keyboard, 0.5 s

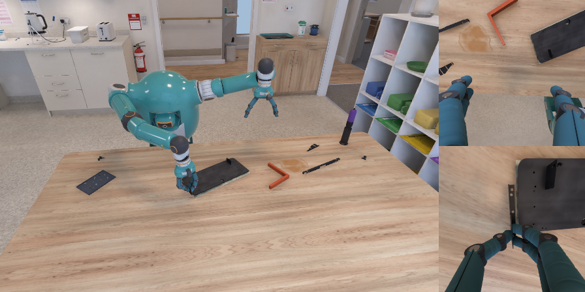R -131 771 840, 8 99 6, 82 -10 56, 0, tips 0 -6 145, 12 6 146, -12 5 146. L 206 566 1148, 0 100 0, -99 0 -13, 126, tips 0 75 145, 12 -74 147, -12 -74 147. Base. Camera 1586, 0 55 84, 100 0 0

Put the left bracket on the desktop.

R> d9 w7
